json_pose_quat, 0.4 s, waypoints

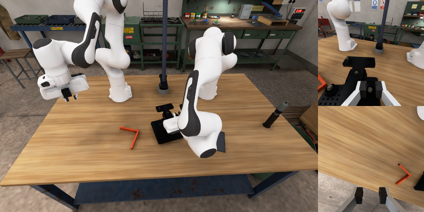R 399 -521 279, 0 -1 -100, -42 91 -1, 28. L 462 36 199, -95 -26 -19, -28 96 6, 15. Camera 991 -105 770, -72 5 -69, 6 100 1
{"right": {"position": [0.399, -0.521, 0.279], "rotation": [0.000, 0.218, -0.976, 0.005], "gripper": 0.028}, "left": {"position": [0.462, 0.036, 0.199], "rotation": [0.632, 0.126, -0.762, 0.068], "gripper": 0.015}}

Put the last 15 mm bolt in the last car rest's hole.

{"right": {"rotation": [-0.001, 0.217, -0.976, 0.005]}, "left": {"position": [0.474, 0.039, 0.215]}}
